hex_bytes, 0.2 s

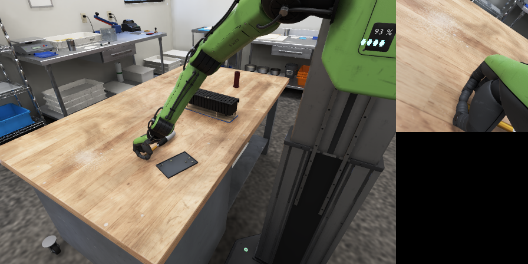R -239 606 736, -7 100 -4, -83 -3 56, 0, tips 18 39 106, 19 51 108, 7 45 64, -10 42 57. Base. Camera 606, 0 54 84, 100 0 0

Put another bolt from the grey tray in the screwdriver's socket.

7FA816806809830824FFF800800800800800800800800800800800800800800800
